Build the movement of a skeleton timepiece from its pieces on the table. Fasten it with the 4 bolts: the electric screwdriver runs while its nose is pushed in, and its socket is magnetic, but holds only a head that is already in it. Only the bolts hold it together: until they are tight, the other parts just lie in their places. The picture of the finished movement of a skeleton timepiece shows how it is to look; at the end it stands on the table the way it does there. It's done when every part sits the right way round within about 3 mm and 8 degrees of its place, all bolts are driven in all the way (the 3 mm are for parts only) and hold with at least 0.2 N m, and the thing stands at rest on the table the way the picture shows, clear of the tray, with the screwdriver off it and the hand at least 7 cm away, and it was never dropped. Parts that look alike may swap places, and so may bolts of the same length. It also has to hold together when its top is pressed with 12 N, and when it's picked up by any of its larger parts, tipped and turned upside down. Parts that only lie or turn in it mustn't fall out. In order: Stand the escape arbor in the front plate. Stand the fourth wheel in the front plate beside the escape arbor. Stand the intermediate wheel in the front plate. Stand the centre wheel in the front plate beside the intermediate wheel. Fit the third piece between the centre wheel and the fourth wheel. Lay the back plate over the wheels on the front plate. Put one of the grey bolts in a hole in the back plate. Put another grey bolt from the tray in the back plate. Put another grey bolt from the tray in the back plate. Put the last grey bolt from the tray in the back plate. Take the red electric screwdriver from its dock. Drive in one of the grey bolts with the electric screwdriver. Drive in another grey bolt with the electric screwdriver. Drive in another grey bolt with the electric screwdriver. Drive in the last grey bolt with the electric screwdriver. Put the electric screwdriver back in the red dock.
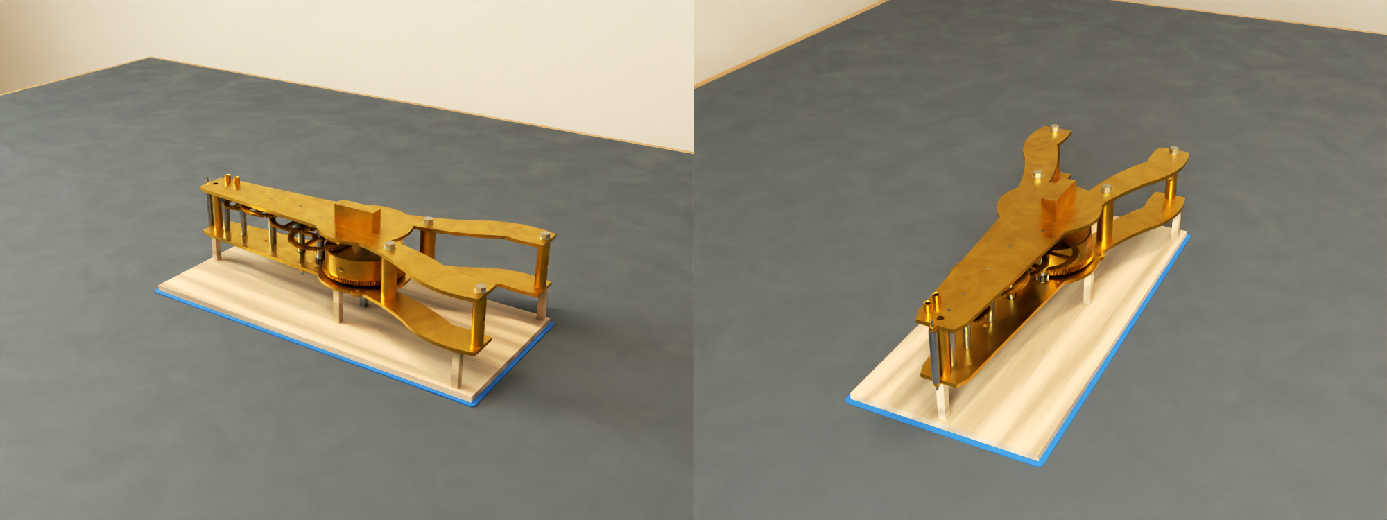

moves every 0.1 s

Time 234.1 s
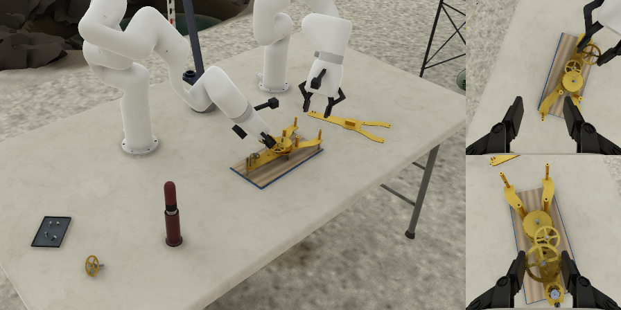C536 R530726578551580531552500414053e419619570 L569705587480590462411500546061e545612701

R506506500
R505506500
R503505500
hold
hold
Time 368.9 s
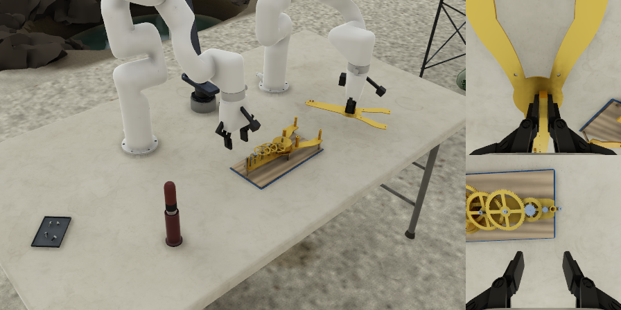C536 R505729578508599491426500433059e420614620 L609733640500600500465500406011e550612704

L466479475500480500500
L464478473500477500500
L462478472500476500500
L461480472500476500500
L463484472500477499500
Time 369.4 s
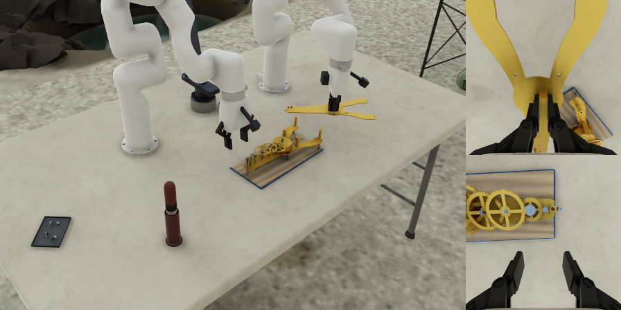C536 R505729578508599491426500433060e420614620 L588722624501600500511500401011e542612706

L462489472501477499500
L464491473501478499500
L466493475501478499500
L465494473500478498500
L467497474501480498500
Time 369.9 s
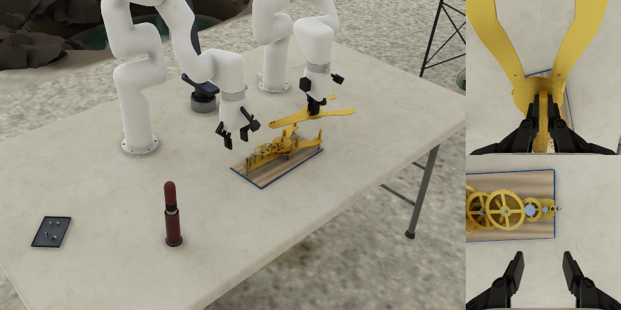C536 R505729578508599491426500433060e420614620 L568717609503600502552500415011e544612702

L468499475501483499500
L472501477500488500500
L474503478500492500500
L478504481500495500500
L481504483
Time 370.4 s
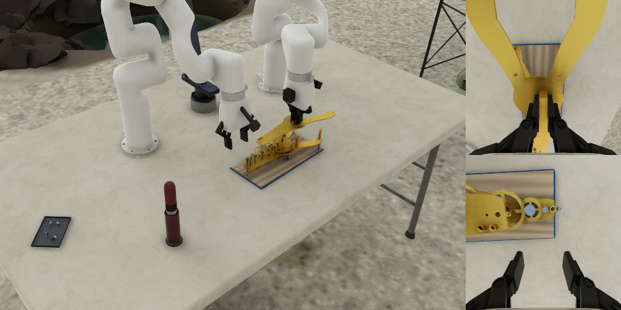C536 R505729578508599491426500433059e420614620 L554719597504600504570500428011e551615692

L484503485
L485503486
L485502487
L487502489e508506488
L492502492500499500500
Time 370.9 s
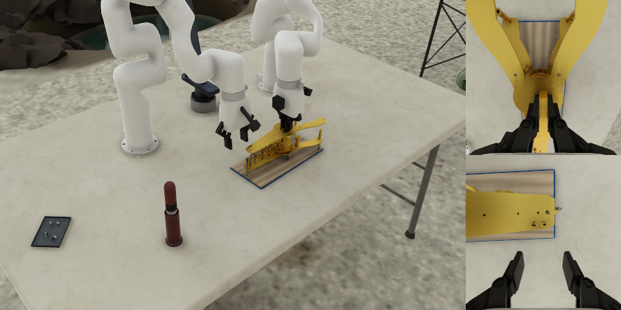C536 R505729578508599491426500433059e420614620 L546721589504600504570500428011e555618684

L497501496
hold
hold
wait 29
L500499500
L499501499501500500500
